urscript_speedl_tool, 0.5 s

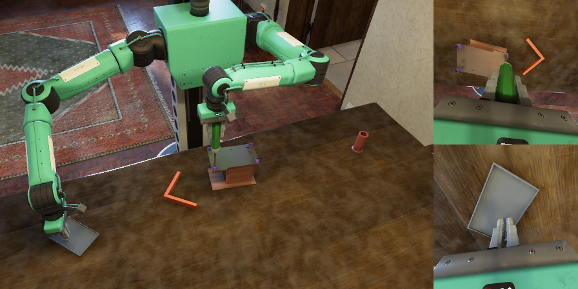R -485 1053 619, 1 100 1, 17 1 -99, 5. L 14 796 842, 0 100 1, -96 0 -27, 29. Camera 1096, 2 71 71, 100 -2 0

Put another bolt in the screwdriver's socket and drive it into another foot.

speedl(in_tool([0.000, 0.000, 0.000, 0.00, 0.00, 0.00]), a=5) # right
rq_move(237) # right
speedl(in_tool([0.001, 0.001, 0.009, 0.00, 0.00, 0.00]), a=5) # left
rq_move(252) # left
